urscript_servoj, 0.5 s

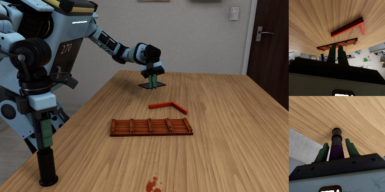R joints 85 113 -80 119 92 -69 -42, 264 -567 133, 0 0 -100, 75 -66 0, 52. L joints 64 36 -49 105 -101 62 118, 487 59 94, 10 -73 -67, 93 -17 33, 9. Torso joints 420. Base. Camera 581 -1079 431, -11 94 -32, 99 12 1
servoj([1.4840, 1.9678, -1.3887, 2.0688, 1.6024, -1.2053, -0.7301]) # right
rq_move(135) # right
servoj([1.1101, 0.6245, -0.8613, 1.8311, -1.7710, 1.0891, 2.0525]) # left
rq_move(234) # left
set_torso([0.420])
set_base([0.000, 0.000, 0.0000])

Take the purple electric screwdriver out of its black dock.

rq_move(255) # right
rq_move(233) # left
